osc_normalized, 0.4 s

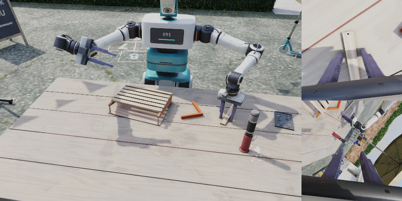R 540 -226 370, -2 96 -28, -43 24 87, 43. L 441 384 12, 0 0 -100, -40 -92 0, 50. Base. Camera 1596 129 875, -82 -13 -56, -16 99 0

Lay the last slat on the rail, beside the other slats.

[0.000, 0.000, 0.000, 0.000, 0.000, 0.000, 0.32, 0.000, 0.000, 0.000, 0.000, 0.000, 0.000, 0.77, 0.000, 0.000, 0.000]
